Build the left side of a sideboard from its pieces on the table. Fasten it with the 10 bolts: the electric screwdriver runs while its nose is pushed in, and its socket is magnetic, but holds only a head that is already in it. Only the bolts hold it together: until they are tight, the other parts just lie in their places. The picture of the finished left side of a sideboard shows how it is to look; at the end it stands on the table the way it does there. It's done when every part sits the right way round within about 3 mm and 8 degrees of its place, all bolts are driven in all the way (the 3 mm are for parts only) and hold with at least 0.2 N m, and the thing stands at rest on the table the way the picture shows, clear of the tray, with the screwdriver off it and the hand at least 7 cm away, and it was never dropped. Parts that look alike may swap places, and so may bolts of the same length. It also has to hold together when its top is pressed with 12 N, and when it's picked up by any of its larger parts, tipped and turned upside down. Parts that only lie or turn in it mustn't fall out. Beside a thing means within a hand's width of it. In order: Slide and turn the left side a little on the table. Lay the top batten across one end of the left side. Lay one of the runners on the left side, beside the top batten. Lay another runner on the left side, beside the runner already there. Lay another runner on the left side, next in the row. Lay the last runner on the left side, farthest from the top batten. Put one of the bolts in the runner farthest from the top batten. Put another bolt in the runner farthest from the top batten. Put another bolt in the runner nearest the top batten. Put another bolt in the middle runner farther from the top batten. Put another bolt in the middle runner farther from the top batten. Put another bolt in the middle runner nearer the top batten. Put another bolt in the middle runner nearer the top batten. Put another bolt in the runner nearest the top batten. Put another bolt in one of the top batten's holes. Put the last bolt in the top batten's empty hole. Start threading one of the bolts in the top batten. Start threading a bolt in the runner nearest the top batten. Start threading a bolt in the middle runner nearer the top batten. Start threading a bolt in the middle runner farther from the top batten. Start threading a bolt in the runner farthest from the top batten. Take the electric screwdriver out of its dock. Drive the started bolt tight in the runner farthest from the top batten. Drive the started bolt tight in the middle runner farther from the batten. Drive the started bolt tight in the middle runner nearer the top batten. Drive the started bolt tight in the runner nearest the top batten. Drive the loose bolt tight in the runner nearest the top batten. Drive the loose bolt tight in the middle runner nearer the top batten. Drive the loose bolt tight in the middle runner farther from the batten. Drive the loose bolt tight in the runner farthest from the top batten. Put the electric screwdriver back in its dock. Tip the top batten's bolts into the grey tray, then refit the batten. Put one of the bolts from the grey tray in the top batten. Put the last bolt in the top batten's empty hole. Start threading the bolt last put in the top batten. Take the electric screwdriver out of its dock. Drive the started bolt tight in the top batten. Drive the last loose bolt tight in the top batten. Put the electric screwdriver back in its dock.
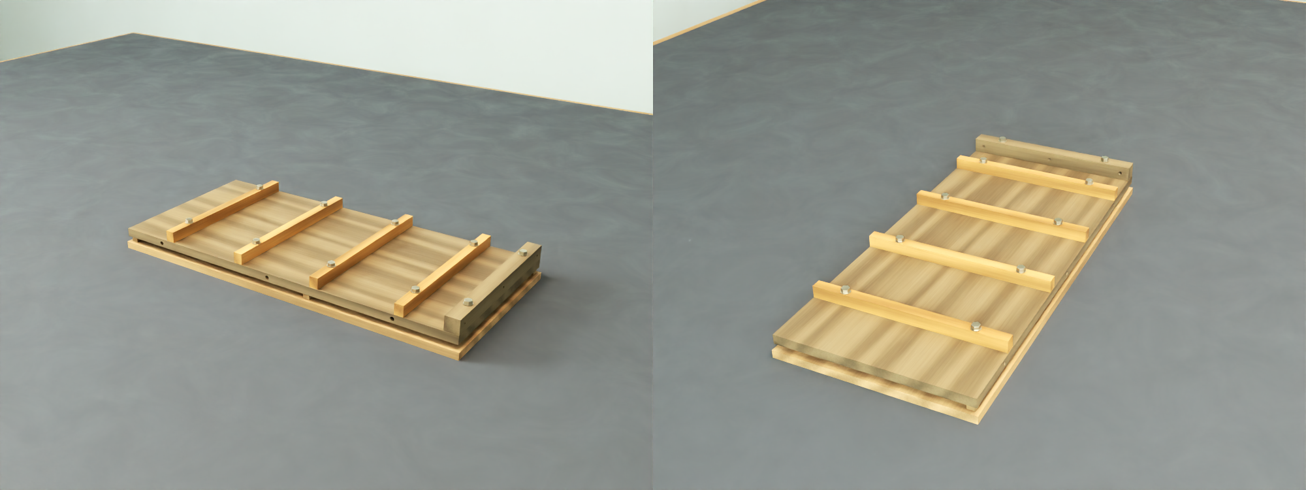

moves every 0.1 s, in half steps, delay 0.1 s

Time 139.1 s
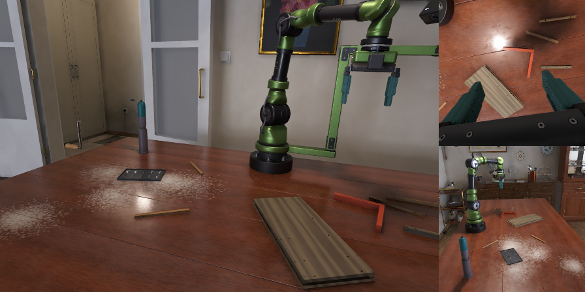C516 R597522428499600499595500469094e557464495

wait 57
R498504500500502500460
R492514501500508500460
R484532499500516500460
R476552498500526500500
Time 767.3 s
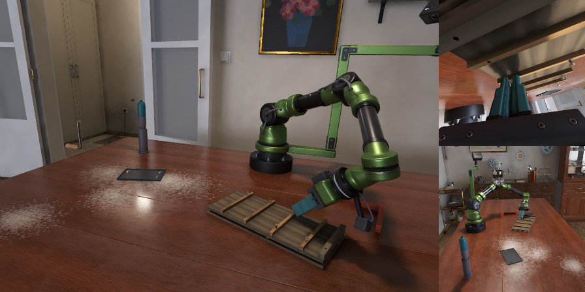C516 R550586399451572549423490438006e591513440

hold
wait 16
R500498500
R500494500
hold
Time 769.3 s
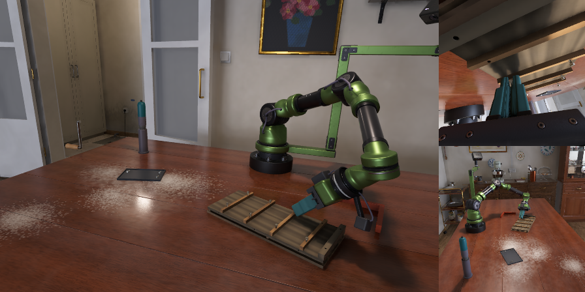C516 R550586399451572549423490438006e591512440

R500500500
hold
hold
hold
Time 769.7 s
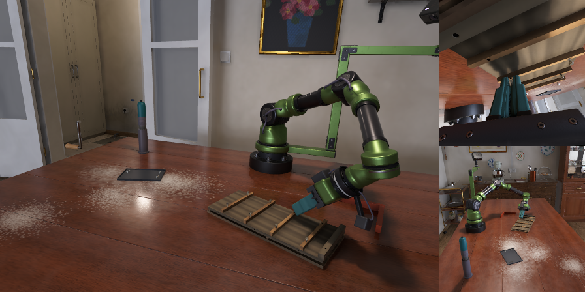C516 R550586399451572549423490438006e591512440

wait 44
R502500498
R502502498
hold
R500502500
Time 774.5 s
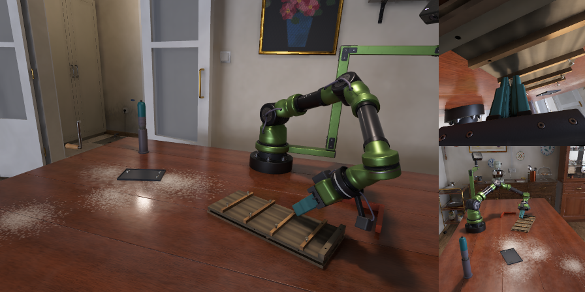C516 R550586398451572549423490438006e591513440

R500504500
R500504500
R500504500
hold
R500500500
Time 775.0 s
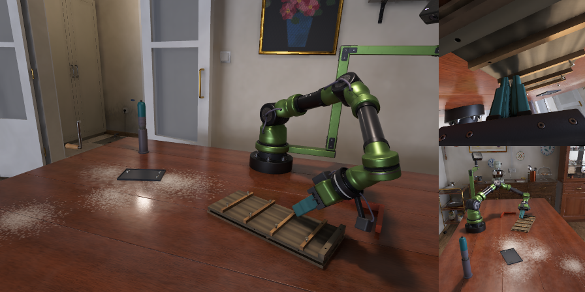C516 R550586398451572549423490438006e591513440

hold
hold
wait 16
R500498500
R500494500
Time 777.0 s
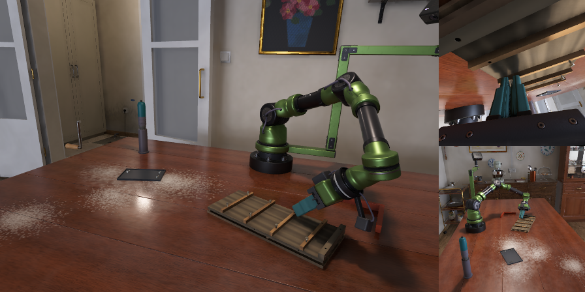C516 R550586398451572549423490438006e591513440

hold
hold
R500502500
hold
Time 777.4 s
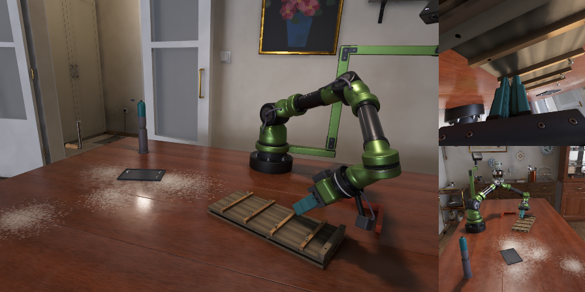C516 R550586398451572549423490438006e591512440

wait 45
R498500500
hold
hold
R500502500
R500504500
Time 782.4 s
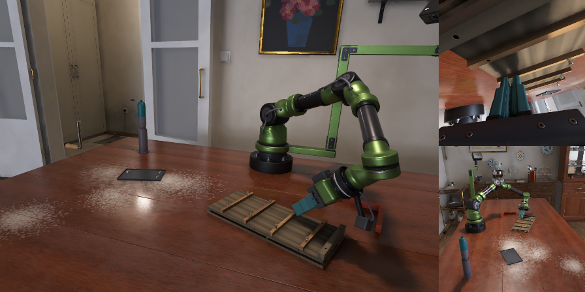C516 R550586398451572549423490438006e591513440

R500506500
hold
R500502500
R500502500
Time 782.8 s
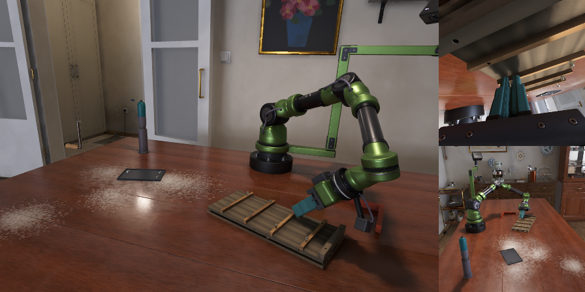C516 R550587398451572549423490438006e591513440

hold
hold
R500504500
R500506500500500500514
R500506500500500500505
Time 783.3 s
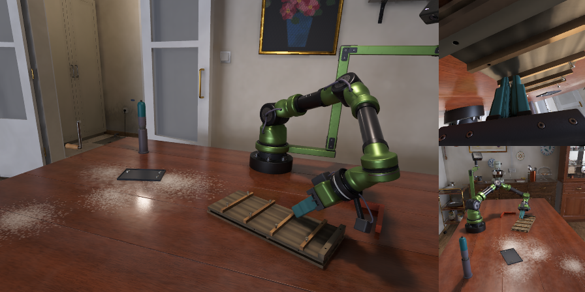C516 R550588398451572549423490438006e591514440

hold
hold
hold
R500496500
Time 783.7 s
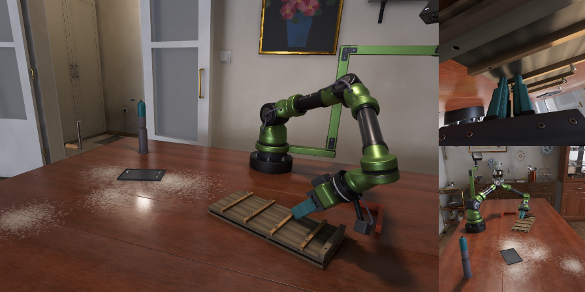C516 R550588398451572549423490438011e591514440

R502494498
R503492496
R503490496
R502490498
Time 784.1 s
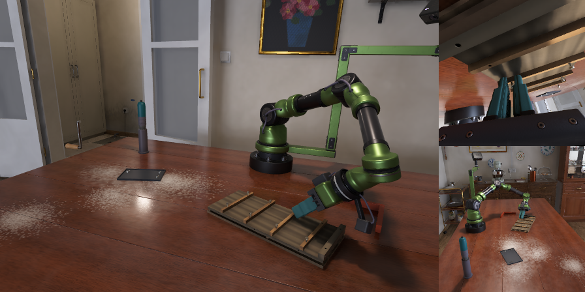C516 R550587398451572549423490437011e591513440

R502490498
hold
hold
hold
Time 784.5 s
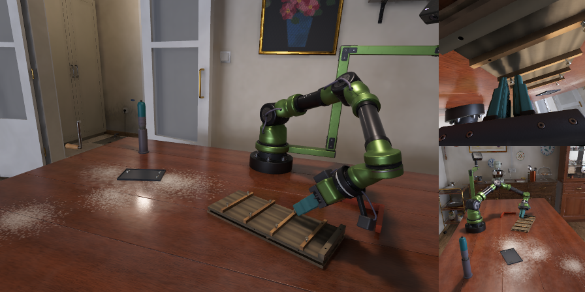C516 R551585398451572549423490438011e590513440

hold
hold
hold
hold
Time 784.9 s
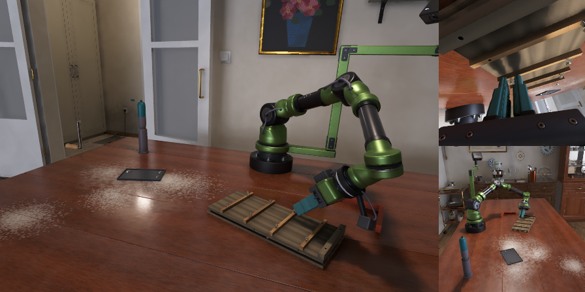C516 R551585398451572549423490438011e590513440

R500498500
hold
R500500500
hold
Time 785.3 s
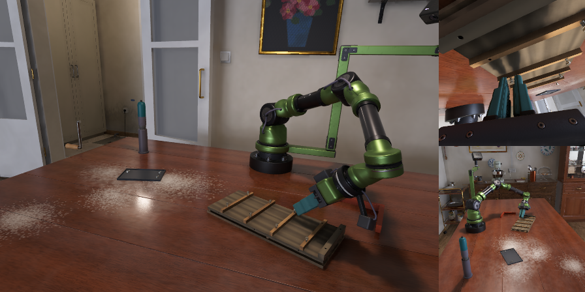C516 R551585398451572549423490438011e590513440

hold
hold
hold
hold
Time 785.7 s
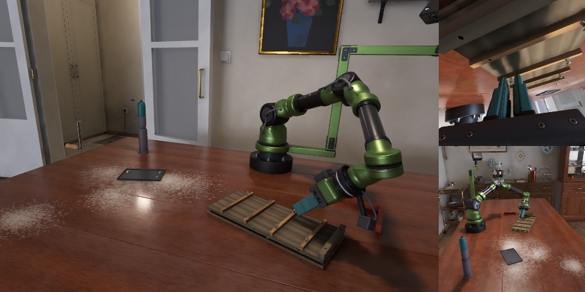C516 R551585398451572549423490438011e590513440

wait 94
R500496500
R500490502502498498517
R494484513505494493500
R485478530510488485500
R475474553516480476500
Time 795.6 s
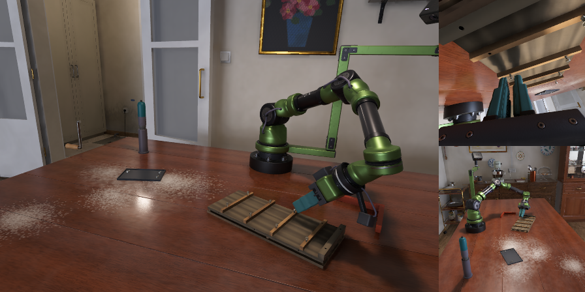C516 R550582400452573549424495435011e589508442

R464470571519474469500
R454470582522470463500
R445470588525466459500
R441470588523466459500
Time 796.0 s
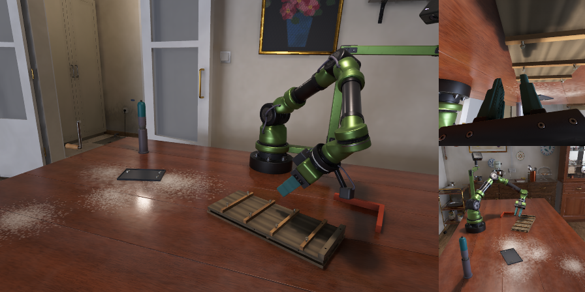C516 R541576416460576551442523422028e582490451

R440474581521466459500
R432480572521464457500
R419484564519464457500
R413490561517464458500
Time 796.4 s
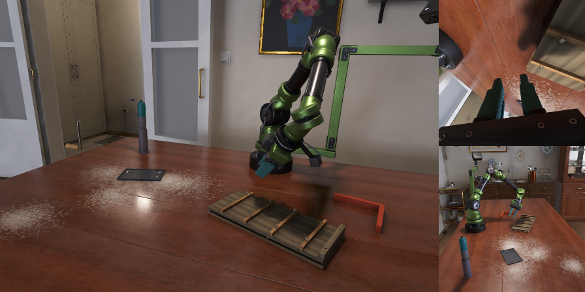C516 R526571433471579555476549416028e568479458

R413492559517464458500
R415494561515464456500
R416496567513464458500
R418500566511464457500
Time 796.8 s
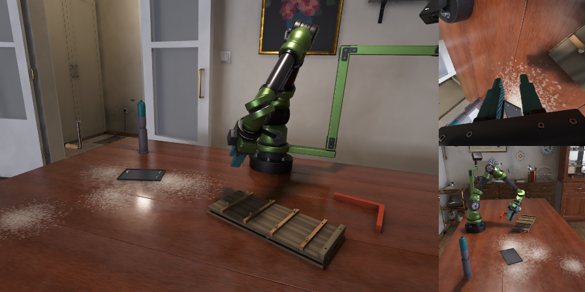C516 R507569446483580558517560422028e555475461

R416504557509464457500
R412512542507466457500
R408520530507466457500
R403526521505464456500
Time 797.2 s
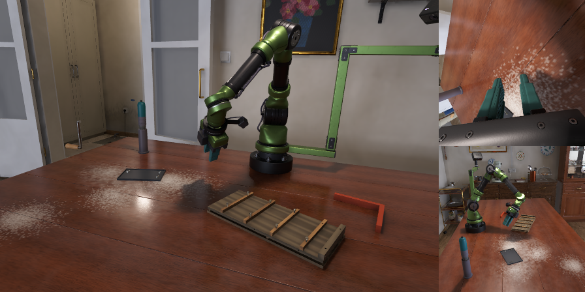C516 R488571458494580560555553435028e540479457

R400530516503464456500
R400530514503464456500
R400530514501466456500
R405532513499468457500
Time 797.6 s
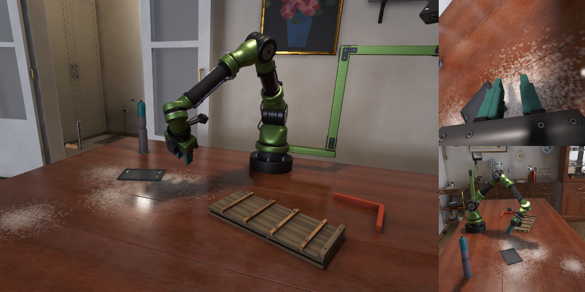C516 R466578462506578563585530456028e519492452

R411534512498470461500
R430532509499476469500
R453526504499482480500
R474520498498490488500
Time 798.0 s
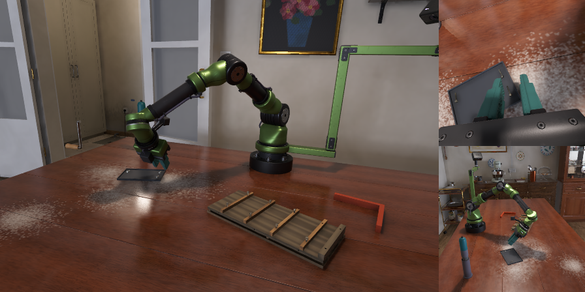C516 R450584464514576564596506471028e506503453

R490514496499496496500
R498508498
hold
hold
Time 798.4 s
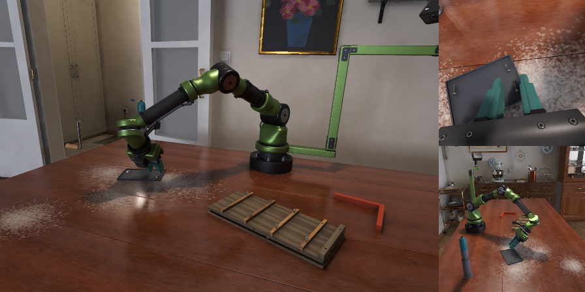C516 R447587464515575564597501476028e502508453

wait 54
R500500500500500500485
R500502500
R502504500
R504506503
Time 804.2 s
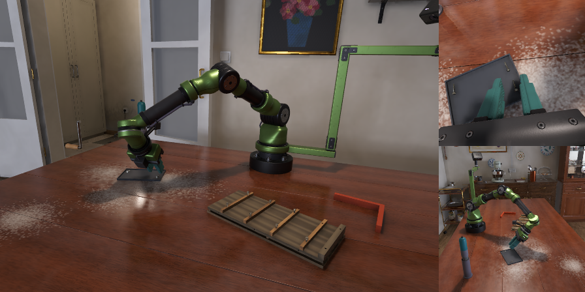C516 R447587464515575564597501476028e502508453

R504508503
R502508502
R504508501
R504510501
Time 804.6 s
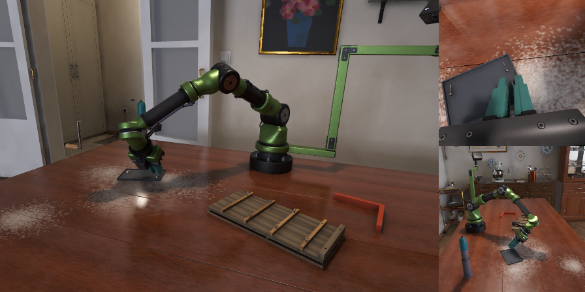C516 R447589465515575564597501476013e502508453

R502510500
R500508500
R500506500500504500500
R498502502500510500500
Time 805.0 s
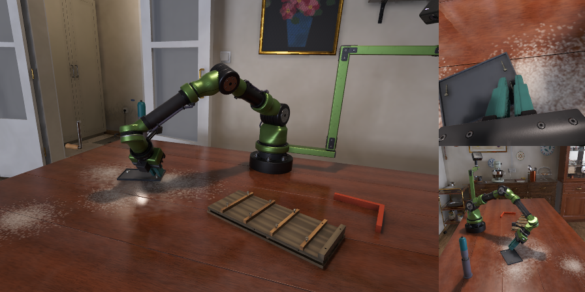C516 R448591465515575564597501476013e502509453

R494500501500516500500
R492500501500520498500
R491502503500520498500
R491500503502518498500
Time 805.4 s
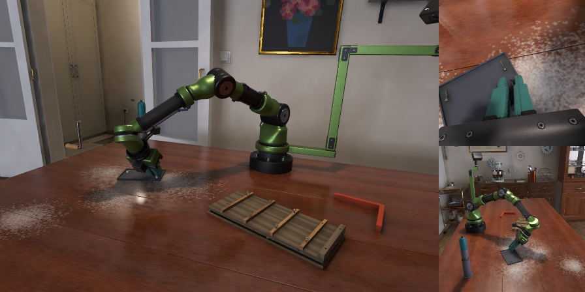C516 R447591465524575562593500463013e498514454

R493498503502516500500
R498496502500510500500
R500490500500504500515
R502486500
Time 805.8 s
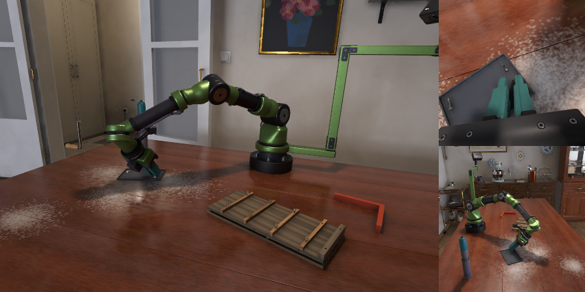C516 R446591465530574560589500455013e495517455

R506486501
R506490501
hold
hold
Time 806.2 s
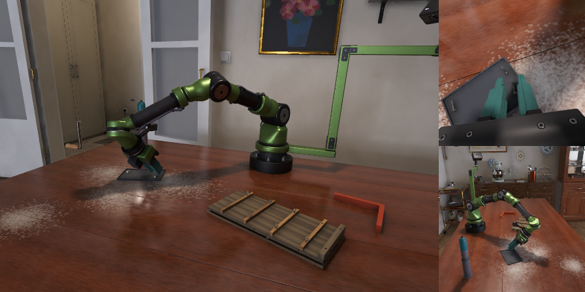C516 R446588465530574560589501454028e496514455

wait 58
R500500498500500500485
R500504498500498500500
R500508500500494500500
R500510500500494500500
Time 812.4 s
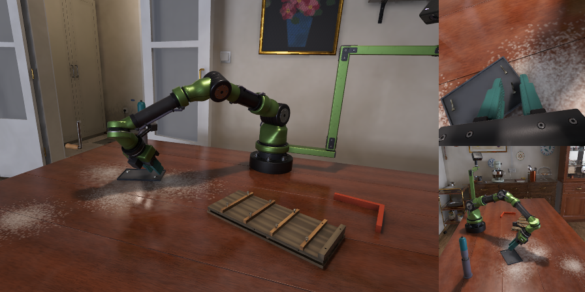C516 R447589465529574560590501456018e497515455

R498508498500494500500
R500510498
R500510500
R500510500
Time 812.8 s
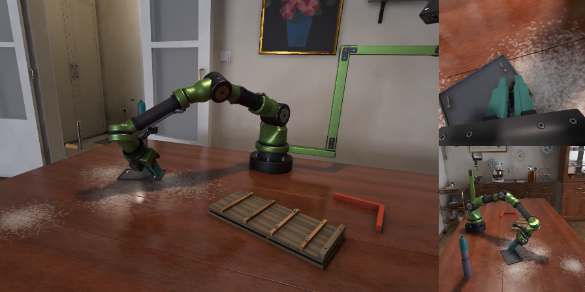C516 R447591465527574561591500459013e497515454

R500508500
R500506500
R498504500500500500487
hold
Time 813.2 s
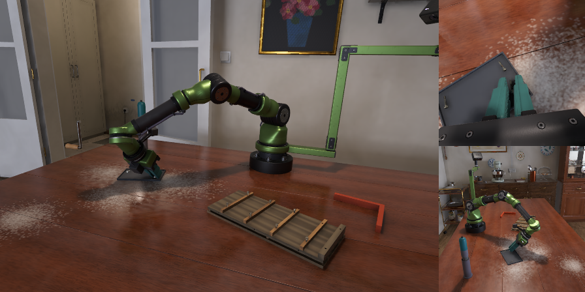C516 R446592465528574561591500459013e496516454

R500502500
hold
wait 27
R500498502
R500492502
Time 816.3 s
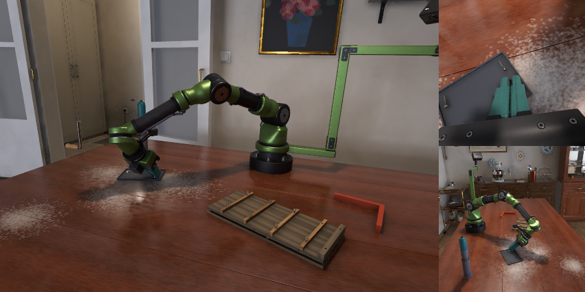C516 R446592465527574561591500459006e496516454

R505482497498498500500
R516474490494498497500
R531470481489496492500e517456509
R548466469484492487500
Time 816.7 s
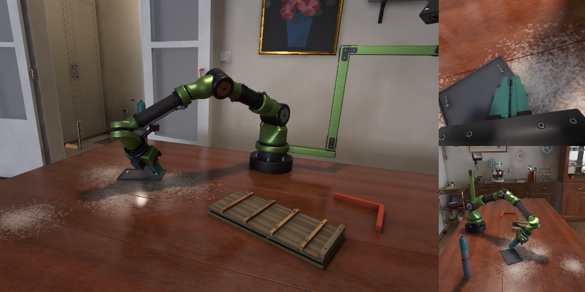C516 R450587463528576558592496461006e499510455

R563466460478488484500
R577468450475486482500
R582470444471486481500
R584470447469484481500
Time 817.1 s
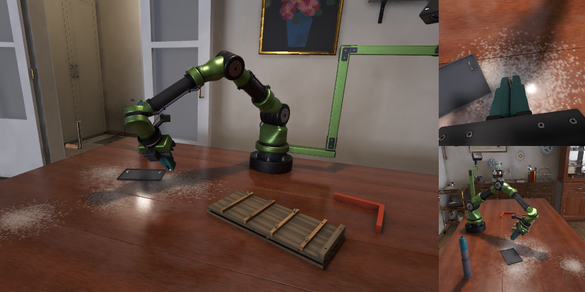C516 R466580453533582546594478473006e508496458

R584470447470484483500
R582470446470484485500
R580472446468484485500
R582472444468484485500
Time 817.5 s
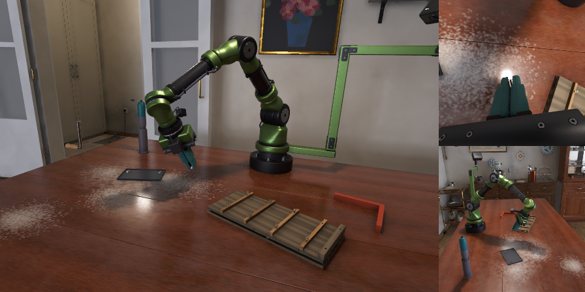C516 R484573441538587531592463492006e516484463

R582472444470484487500
R582474444468484487500
R582482442467484489500
R582492442467482489500
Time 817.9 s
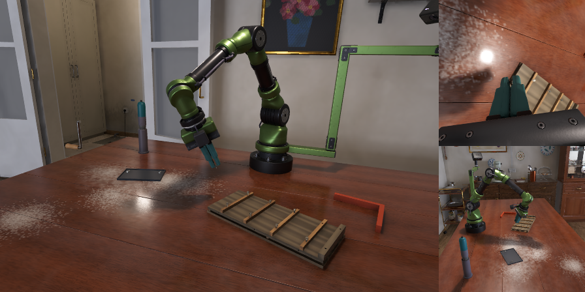C516 R503568428543589514588455514006e524477468

R582502442467482491500
R580510444467484493500
R582516444467484493500
R584518445466484495500
